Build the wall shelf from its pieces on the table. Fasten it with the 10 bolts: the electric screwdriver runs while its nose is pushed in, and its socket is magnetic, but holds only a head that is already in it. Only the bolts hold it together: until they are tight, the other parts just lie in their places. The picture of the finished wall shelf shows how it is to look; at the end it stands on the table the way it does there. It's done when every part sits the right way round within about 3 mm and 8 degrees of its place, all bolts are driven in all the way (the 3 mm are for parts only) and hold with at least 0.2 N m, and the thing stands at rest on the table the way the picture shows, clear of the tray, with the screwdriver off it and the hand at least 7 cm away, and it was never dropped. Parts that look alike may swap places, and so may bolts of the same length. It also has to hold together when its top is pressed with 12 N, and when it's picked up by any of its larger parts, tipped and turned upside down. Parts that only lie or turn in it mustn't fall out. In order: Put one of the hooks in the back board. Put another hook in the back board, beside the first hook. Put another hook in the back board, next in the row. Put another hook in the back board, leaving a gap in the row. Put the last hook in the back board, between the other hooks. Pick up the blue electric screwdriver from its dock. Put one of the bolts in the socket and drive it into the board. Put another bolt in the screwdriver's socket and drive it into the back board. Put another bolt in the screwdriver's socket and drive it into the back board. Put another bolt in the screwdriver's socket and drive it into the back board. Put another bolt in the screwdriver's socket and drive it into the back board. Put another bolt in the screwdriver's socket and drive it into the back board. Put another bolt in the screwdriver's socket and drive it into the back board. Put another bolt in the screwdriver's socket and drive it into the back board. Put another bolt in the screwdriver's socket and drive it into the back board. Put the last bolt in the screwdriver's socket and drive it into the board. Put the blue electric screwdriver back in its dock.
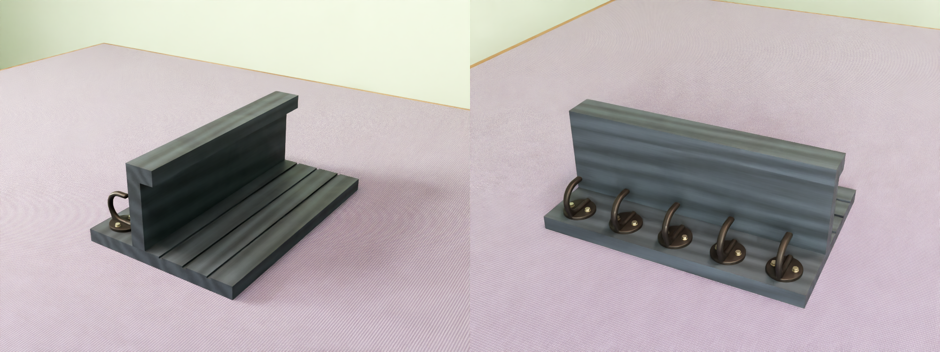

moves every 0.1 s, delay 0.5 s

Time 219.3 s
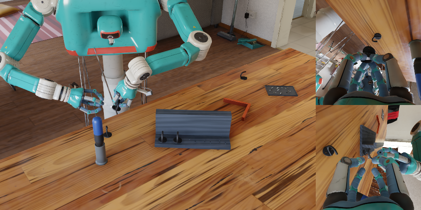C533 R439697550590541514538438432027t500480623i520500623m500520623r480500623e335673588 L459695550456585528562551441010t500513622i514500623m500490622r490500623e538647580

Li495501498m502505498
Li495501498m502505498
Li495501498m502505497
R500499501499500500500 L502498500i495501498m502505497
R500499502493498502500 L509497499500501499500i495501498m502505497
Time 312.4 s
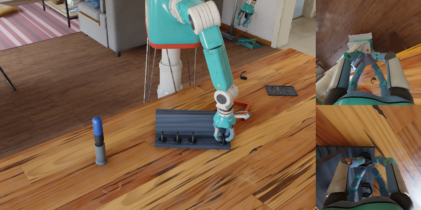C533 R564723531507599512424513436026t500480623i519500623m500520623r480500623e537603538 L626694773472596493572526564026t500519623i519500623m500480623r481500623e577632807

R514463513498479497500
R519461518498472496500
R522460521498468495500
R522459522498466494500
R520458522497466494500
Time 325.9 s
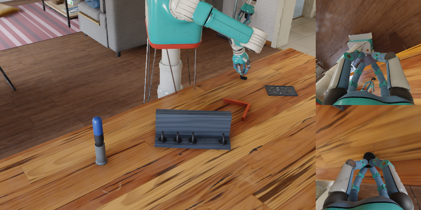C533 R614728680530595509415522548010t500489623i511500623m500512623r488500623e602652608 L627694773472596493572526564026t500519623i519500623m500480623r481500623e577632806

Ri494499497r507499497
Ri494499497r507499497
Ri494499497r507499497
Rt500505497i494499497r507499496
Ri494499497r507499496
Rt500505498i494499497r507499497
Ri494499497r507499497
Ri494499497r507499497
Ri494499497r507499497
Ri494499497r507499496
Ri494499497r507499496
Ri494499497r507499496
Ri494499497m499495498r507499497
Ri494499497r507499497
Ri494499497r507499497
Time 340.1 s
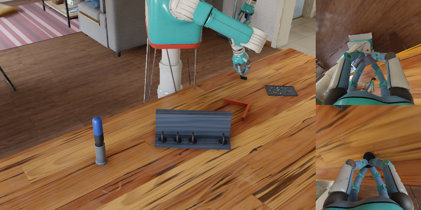C533 R614728680530595509415522548010t500489623i511500623m500512623r488500623e602652608 L627694773472596493572526564026t500519623i519500623m500480623r481500623e577632806

Ri495498497m498494497r507498497
Ri495498498m498495498r507498497
Ri495498498m498495498r507498497
Ri495498498m498495498r507498497
Ri494498497m498494497r507498497
Ri494498497m498494497r507498497
Ri495498498m498494498r507498497
Ri495498498m498495498r507498497
Ri495498498m498494498r507498497
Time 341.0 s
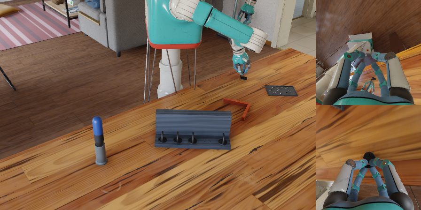C533 R614728680530595509415522548010t500489623i511500623m500512623r488500623e602652608 L627694773472596493572526564026t500519623i519500623m500480623r481500623e577632806

Ri494498497m498494497r507498496
Ri494498497m498494497r507498496
Ri494498497m498494497r507498496
Ri495498497m498495497r507498497
Ri495498497m498495497r507498497
Ri495498497m498495497r507498497
Ri495498498m498495498r507498497
Ri495498498m498495498r507498497
Ri495498498m498495498r507498497
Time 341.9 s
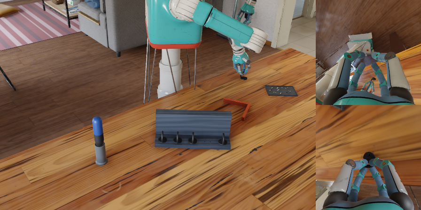C533 R614728680530595509415522548009t500489623i511500623m500512623r488500623e602652608 L627694773472596493572526564026t500519623i519500623m500480623r481500623e577632806

Ri495498498m499494498r507498497
Ri495498498m499494498r507498497
Ri495498497m499494497r507498496
Ri495498497m499495497r507498496
Ri495498497m499495497r507498496
Ri495498498m499495498r507498497
Ri495498498m499495498r507498497
Ri495498498m499495498r507498497
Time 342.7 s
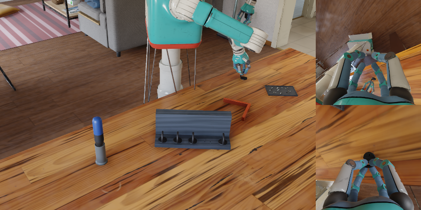C533 R614728680530595509415522548010t500489623i511500623m500512623r488500623e602652608 L627694773472596493572526564026t500519623i519500623m500480623r481500623e577632806

Ri495498498m499494498r507498497
Ri495498498m499494498r507498497
Ri495498498m499494497r507498497
Ri495498498m499495497r507498497
Ri495498497m499495497r507498496
Ri495498497m499495497r507498496
Ri495498498m499495498r507498497
Ri495498498m499495498r507498497
Ri495498498m499495498r507498497
Ri495498498m499494498r507498497
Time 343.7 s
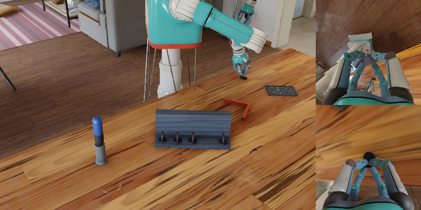C533 R614728680530595509415522548009t500489623i511500623m500512623r488500623e602652608 L627694773472596493572526564026t500519623i519500623m500480623r481500623e577632806

Ri495498498m499494498r507498497
Ri495498498m499494498r507498497
Ri495498497m499495497r507498496
Ri495498497m499495497r507498496
Ri495498497m499495497r507498496
Ri495498498m499495498r507498497
Ri495498498m499495498r507498497
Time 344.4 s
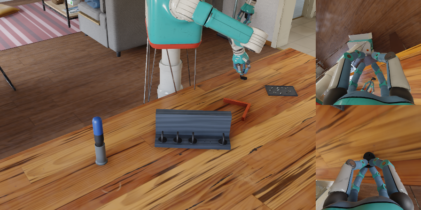C533 R614728680530595509415522548009t500489623i511500623m500512623r488500623e602652608 L627694773472596493572526564026t500519623i519500623m500480623r481500623e577632806

Ri495498498m499495498r507498497
Ri495498498m499494498r507498497
Ri495498498m499494498r507498497
Ri495498498m499494497r507498497
Ri495498497m499495497r507498497
Ri495498497m499495497r507498497
Ri495498497m499495497r507498496
Ri495498498m499495498r507498497
Ri495498498m499495498r507498497
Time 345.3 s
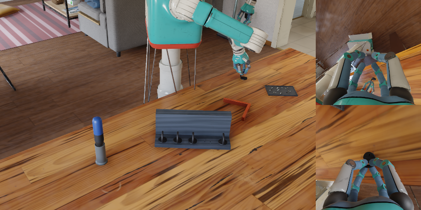C533 R614728680530595509415522548009t500489623i511500623m500512623r488500623e602652608 L627694773472596493572526564026t500519623i519500623m500480623r481500623e577632806

Ri495498498m499495498r507498497
Ri495498498m499494498r507498497
Ri495498497m499494497r507498496
Ri495498497m499494497r507498496
Ri495498497m499495497r507498496
Ri495498498m499495497r507498497
Ri495498498m499495498r507498497
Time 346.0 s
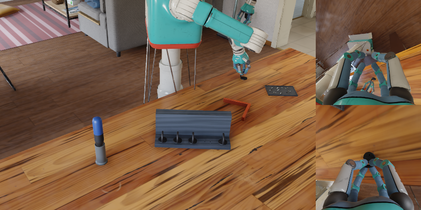C533 R614728680530595509415522548010t500489623i511500623m500512623r488500623e602652608 L627694773472596493572526564026t500519623i519500623m500480623r481500623e577632806

Ri495498498m499495498r507498497
Ri495498498m499495498r507498497
Ri495498498m499494498r507498497
Ri495498498m499494498r507498497
Ri495498498m499494497r507498497
Ri495498498m499495497r507498497
Ri495498497m499495497r507498496
Ri495498497m499495497r507498496
Ri495498498m499495498r507498497
Ri495498498m499495498r507498497
Ri495498498m499495498r507498497
Ri495498498m499494498r507498497
Ri495498497m499494497r507498496
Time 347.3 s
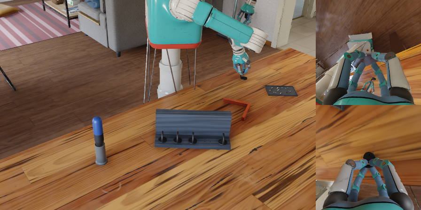C533 R614728680530595509415522548010t500489623i511500623m500512623r488500623e602652608 L627694773472596493572526564026t500519623i519500623m500480623r481500623e577632806

Ri495498497m499494497r507498496
Ri495498497m499495497r507498496
Ri495498498m499495498r507498497
Ri495498498m499495498r507498497
Ri495498498m499495498r507498497
Ri495498498m499494497r507498497
Ri495498498m499494497r507498497
Ri495498498m499494497r507498497
Ri495498498m499495498r507498497
Ri495498498m499495498r507498497
Ri495498498m499495498r507498497
Ri495498497m499494497r507498496
Ri495498497m499494497r507498496
Ri495498497m499494497r507498496
Ri495498498r507498497
Ri495498498r507498497
Ri495498498r507498497
Ri495498498r507498497
Ri495498498r507498497
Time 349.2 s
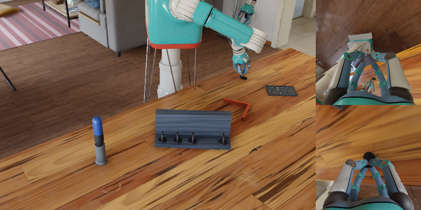C533 R614728680530595509415522548009t500489623i511500622m500512623r488500623e602652608 L627694773472596493572526564026t500519623i519500623m500480623r481500623e577632806

Ri494498498r507498497
Ri494498498r507498497
Ri495498497r507498496
Ri495498497r507498497
Ri495498497r507498497
Ri495498498r507498497
Ri495498498r507498497
Ri495498498r507498497
Ri494498497r507498496
Ri494498497r507498496
Ri494498497r507498496
Ri495498498m500495498r507498497
Ri495498498r507498497
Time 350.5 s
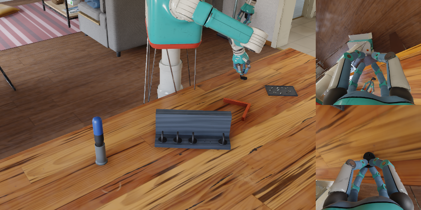C533 R614728680530595509415522548009t500489623i511500623m500512623r488500623e602652608 L627694773472596493572526564026t500519623i519500623m500480623r481500623e577632806

Ri495498498r507498497
Ri494498497r507498496
Ri494498497r507498496
Ri494498497r507498497
Ri495498497r507498497
Ri495498497r507498497
Ri495498497r507498497
Ri495498498r507498497
Ri495498498r507498497
Ri495498498r507498497
Ri494498497r507498496
Ri494498497r507498496
Ri494498497r507498496
Ri494498497r507498497
Ri495498497m500494497r507498497
Ri495498497r507498497
Ri495498498r507498497
Ri495498498r507498497
Ri495498498r507498497
Ri494498498r507498497
Ri494498498r507498497
Ri494498497r507498496
Ri494498497r507498496
Ri494498497r507498497
Ri495498497r507498497
Ri495498497r507498497
Ri495498497r507498496
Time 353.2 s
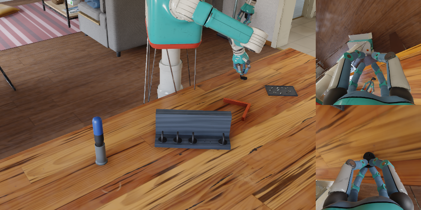C533 R614728680530595509415522548009t500489623i511500623m500512623r488500623e602652608 L627694773472596493572526564026t500519623i519500623m500480623r481500623e577632806

Ri495498498r507498497
Ri494498498r507498497
Ri494498498r507498497
Ri494498497r507498497
Ri494498497r507498497
Ri494498497r507498497
Ri495498497r507498496
Ri495498497r507498496
Ri495498497r507498496
Ri494498498r507498497
Ri494498498r506498497
Ri494498497r506498497
Ri494498497r507498497
Ri494498497r507498497
Ri495498497r507498497
Ri495498497r507498497
Ri494498497m500495498r507498497
Ri494498498r507498497
Ri494498498r507498497
Ri494498497r507498496
Ri494498497r507498496
Ri494498497r507498497
Ri495498497r507498497
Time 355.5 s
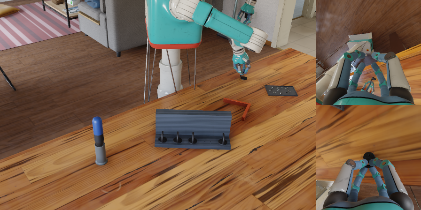C533 R614728680530595509415522548010t500489623i511500623m500512623r488500623e602652608 L627694773472596493572526564026t500519623i519500623m500480623r481500623e577632806

Ri495498497r507498497
Ri495498497r507498497
Ri494498497r507498496e497505498
Ri494498497r507498496e490517494
Ri494498497r507498496e485526491
Ri494498497m500494497r506498497e483528492
Ri494498497r506498497e481528494
R499496500i494498497r506498497e482524496
R499488500i494498497r507498497
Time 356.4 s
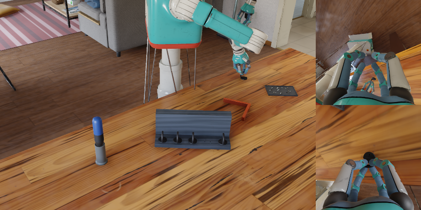C533 R614728680530595509415522548010t500489623i511500623m500512623r488500623e601652607 L627694773472596493572526564026t500519623i519500623m500480623r481500623e577632806

R499480501i495498497r507498497
R500475498501502500500i495498497r507498497
R501475491502507501500i495498498r507498497
R503480477505516502500i495498498r507498497
R505485464509524504500i495498498r507498497
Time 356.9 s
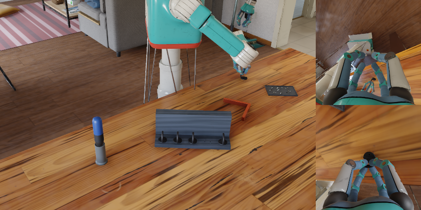C533 R614727680529595509415522548009t500489623i511500623m500512623r488500623e592667604 L627694773472596493572526564026t500519623i519500623m500480623r481500623e577632806

R507488454511529505500i494498498r507498497
R508489451511532505500i494498498r507498497
R507489451511534506500i494498497r507498497e474504459
R506489452511535506500i494498497r507498497
R506489451510534506500i495498497r507498496
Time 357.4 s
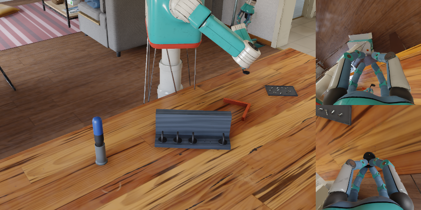C533 R615716673529595509424517563009t500489623i511500623m500512623r488500623e593664598 L627694773472596493572526564026t500519623i519500623m500480623r481500623e577632806

R505490450510534507500i495498497r507498496
R503490450510534507500i495498497r507498496
R500489450510534507500i495498497r506498497
R497490451509534507500i495498497r506498497
R494492452509534508500i495498498r506498497
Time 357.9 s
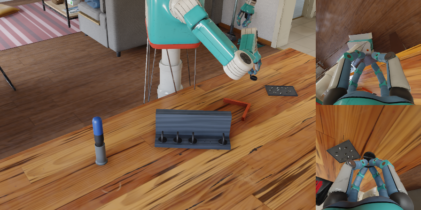C533 R619711647525596513476493597009t500489623i511500623m500512623r488500623e580666575 L627694773472596493572526564026t500519623i519500623m500480623r481500623e577632806

R493493452509534508500i495498498r507498497
R492493453508534508500i495498498r507498497
R488493454508534508500i494498497r507498497e466490482
R484494455508534508500i494498498r507498497
R480495455508535508500i494498498r507498497
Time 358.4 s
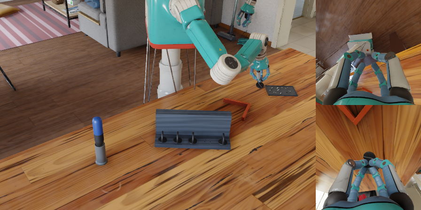C533 R620706619521596516542477588009t500489623i511500622m500512623r488500623e564661557 L627694773472596493572526564026t500519623i519500623m500480623r481500623e577632806

R478496455507535509500i495498498r507498497
R478496454507534509500i495498497r507498497
R478496452507534509500i495498497r507498497
R479496452507534510500i495498497r507498496e469492496
R481495454506534510500i495498497r507498496e474501501
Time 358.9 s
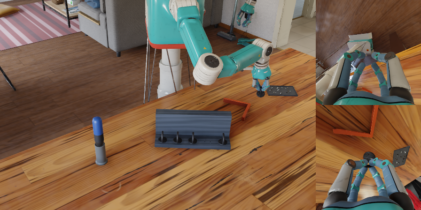C533 R613703594518597519589476539009t500489623i511500623m500512623r488500623e545655546 L627694773472596493572526564026t500519623i519500623m500480623r481500623e577632806

R482494455506534510500i495498498r506498497
R482494454506534510500i495498498r506498497
R480493453505534510500i495498498r506498497
R478493454505534511500i494498497r506498497
R478494455505534511500i494498497r506498497
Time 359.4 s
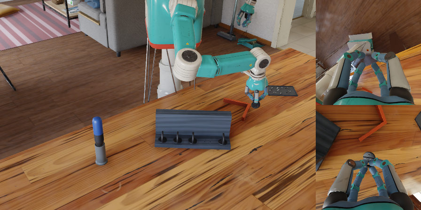C533 R602702567514596522596493472009t500489623i511500623m500512623r488500623e525648540 L626694773472596493572526564026t500519623i519500623m500480623r481500623e577632806

R477495456504534511500i494498497r506498497
R476497460504534512500i495498497r506498497
R474499465504534512500i495498497r506498497
R470501475504534512500i495498497r506498497
R465505486503534512500i495498498r506498497
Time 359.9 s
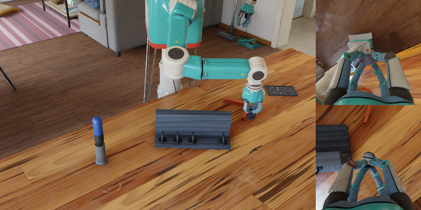C533 R591699542510596526558515420009t500489623i511500623m500511623r488500623e514646540 L626694773472596493572526564026t500519623i519500623m500480623r481500623e577632806

R461509498503533512500i495498498r506498497
R459512506503533512500i495498498r506498497
R456514510503534512500i494498498r506498497
R456514511502532512500i494498498r506498497
R466514511502523510500i494498497r506498497
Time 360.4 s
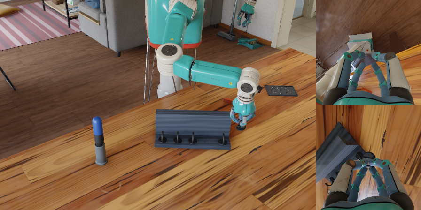C533 R576699523506596528492529405009t500489623i511500622m500511623r488500623e509643540 L627694773472596493572526564026t500519623i519500623m500480623r481500623e577632806

R480516510501515506500i495498497r506498497
R491521510501508503500i495498497r506498497
R497523510i495498497r506498497
R500520507500501500500i495498497r506498497
R500516505i495498498r506498497
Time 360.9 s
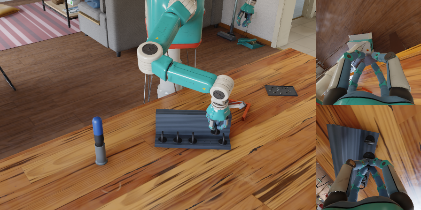C533 R553707527503595530433524429009t500489623i511500623m500511623r488500623e491644547 L626694773472596493572526564026t500519623i519500623m500480623r481500623e577632806

R500508503i495498498r506498497
Ri495498498r506498497
Ri494498497r506498497
Ri494498497r506498497
Ri494498497r506498497
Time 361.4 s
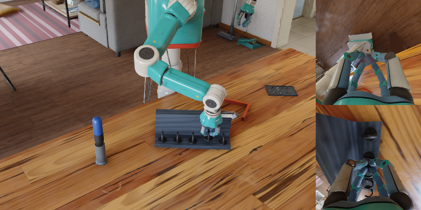C533 R549719532502595531425522438009t500489623i511500622m500511623r488500623e488649551 L626694773472596493572526564026t500519623i519500623m500480623r481500623e577632806

Ri495498498r506498497
Ri495498498r506498497
Ri495498498r506498497
Ri494498497r506498497
Ri494498497r506498497
Ri494498497r506498497
R500499500i495498497r506498497
Ri495498497r506498497
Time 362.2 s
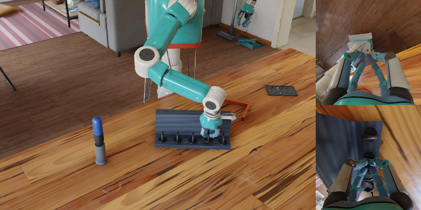C533 R549720532502595531425522437009t500489623i511500623m500511623r488500623e488651551 L626694773472596493572526564026t500519623i519500623m500480623r481500623e577632806

Ri495498498r506498497
Ri495498498r506498497
R499498500i495498498r506498498
Ri494498498r506498498
Ri494498498r506498497
Rt500505498i495498498r506498497
Ri495498497r506498497
Ri495498497r506498497
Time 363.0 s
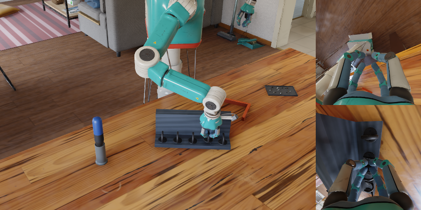C533 R549721532502595531425522437009t500489623i511500623m500511623r488500623e488651551 L626694773472596493572526564026t500519623i519500623m500480623r481500623e577632806

Ri495498497r506498497
Ri495498498r506498497
Ri495498498r506498497
Ri495498498r506498497
Ri494498497m500495498r506498497
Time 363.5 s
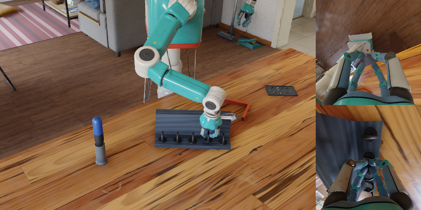C533 R549721532502595531425522437009t500489623i511500623m500511623r488500623e488651551 L626694773472596493572526564026t500519623i519500623m500480623r481500623e577632806

Ri494498497r506498497
Ri494498497r506498497
Ri495498498r506498497
Ri495498498r506498497
Ri495498498r506498497
Ri495498497r506498497
Ri495498497r506498497
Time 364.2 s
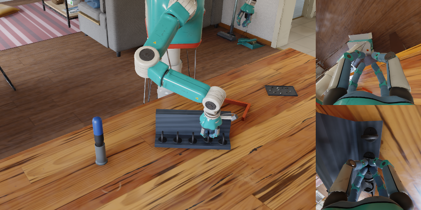C533 R549721532502595531425522437009t500489623i511500623m500512623r488500623e488651551 L626694773472596493572526564026t500519623i519500623m500480623r481500623e577632806

Ri495498497r506498497
Ri495498498r506498497
Ri495498498r506498497
Ri495498498r506498497
Ri495498498r506498497
Ri495498498r506498497
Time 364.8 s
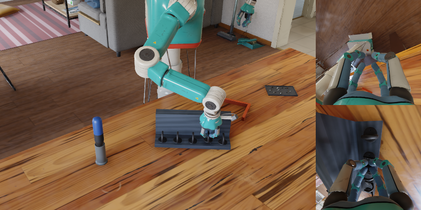C533 R549721532502595531425522437009t500489623i511500623m500512623r488500623e488651551 L626694773472596493572526564026t500519623i519500623m500480623r481500623e577632806

Ri495498498r506498497
Ri495498497r506498497
Ri495498497r506498497
Ri495498497r506498496
Ri495498498r506498497
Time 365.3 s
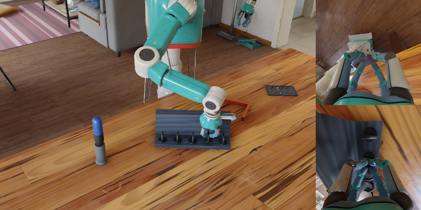C533 R549721532502595531425522437009t500489623i511500623m500512623r488500623e488651551 L626694773472596493572526564026t500519623i519500623m500480623r481500623e577632806

Ri495498498r506498497
Ri495498497r506498497
Ri495498497r506498497
Ri495498497r506498497
Ri495498498r506498497
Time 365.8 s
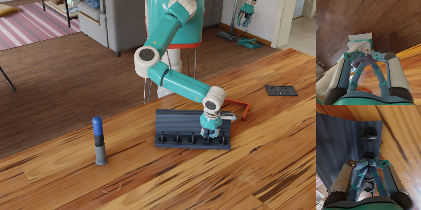C533 R549721532502595531425522437009t500489623i511500623m500512623r488500623e488651551 L626694773472596493572526564026t500519623i519500623m500480623r481500623e577632806

Ri495498498m500494497r506498497
Ri495498498r506498497
Ri495498498r506498497
Ri495498497r506498497
Ri495498497r506498497
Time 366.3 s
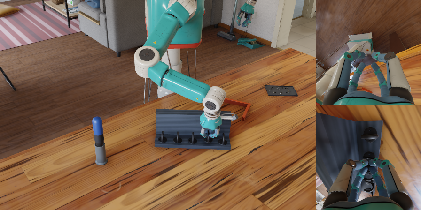C533 R549721532502595531425522437009t500489623i511500622m500512623r488500623e488651551 L626694773472596493572526564026t500519623i519500623m500480623r481500623e577632806

Ri495498497r506498497
Ri495498498r506498497
Ri495498498r506498497
Ri495498498r506498497
Ri495498498r506498497
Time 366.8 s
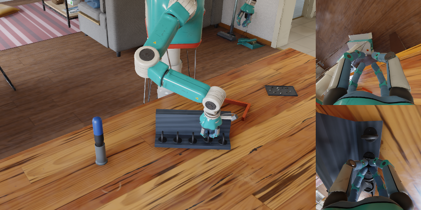C533 R549721532502595531425522437009t500489623i511500623m500511623r488500623e488651551 L626694773472596493572526564026t500519623i519500623m500480623r481500623e577632806

Ri495498498r506498497
Rt500505497i495498498r506498497
Ri495498497r506498497
Ri495498497r506498497
Ri495498498r506498498
